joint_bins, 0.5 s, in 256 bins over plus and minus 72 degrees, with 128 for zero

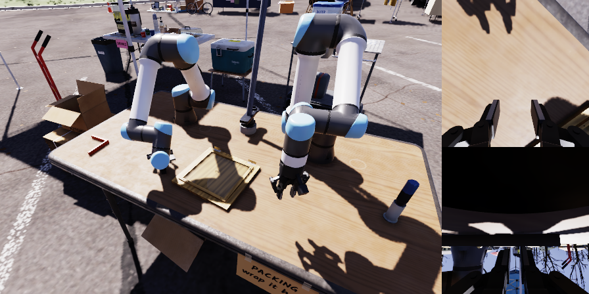R joints 13 35 101 80 118 -18, 440 -313 28, -60 -62 -50, 72 -70 0, 13. L joints -9 2 118 120 90 -150, 532 360 151, 0 0 -100, 63 -78 0, 40. Camera 1122 430 773, -70 -39 -60, -47 88 -3

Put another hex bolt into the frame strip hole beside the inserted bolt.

128 129 128 129 128 128 19 128 128 128 128 128 128 119
